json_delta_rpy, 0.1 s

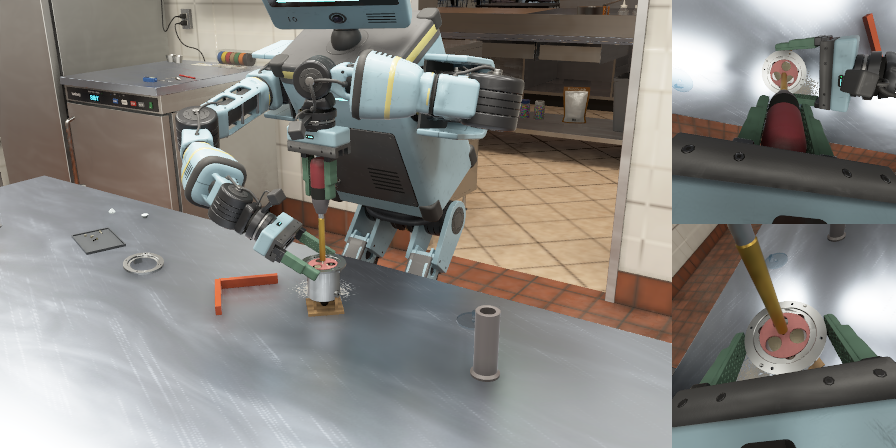R 481 198 95, -32 81 -49, 93 36 0, 90. L 479 204 242, -1 -1 -100, 2 -100 1, 36. Base. Camera 1439 1007 630, -73 -59 -34, -62 79 -3

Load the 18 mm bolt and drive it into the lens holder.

{"right": {"grip": 0.71}, "left": {"position": {"x": 0.5, "y": -0.1, "z": -0.5}, "grip": 0.23}}
